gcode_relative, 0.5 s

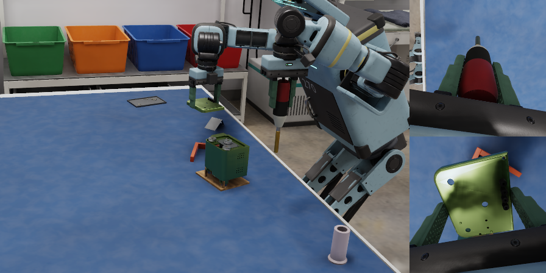R 530 -20 191, 1 -1 -100, -96 -27 -1, 88. L 498 477 354, 0 0 -100, 100 -1 0, 37. Base. Camera 1150 1727 807, -31 -87 -37, -95 32 5

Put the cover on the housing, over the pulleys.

T1 G91 G1 X0.0 Y0.0 Z0.0 A0.0 B0.0 C0.0 S77.7
T2 G91 G1 X0.0 Y0.0 Z0.0 A0.0 B0.0 C0.0 S0.0
M100 (base) 1.1 83.3 0.0
